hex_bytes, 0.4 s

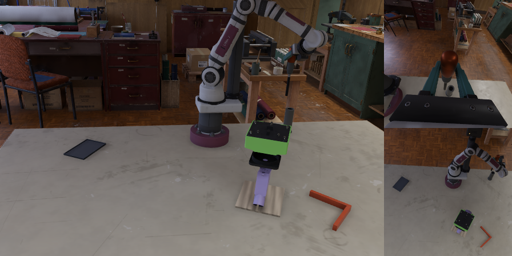R 431 324 1507, -9 48 87, 99 -1 11, 35. Camera 674, 1 40 92, 100 -3 0

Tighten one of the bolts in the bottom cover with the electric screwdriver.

8247D27C6800800800FF0
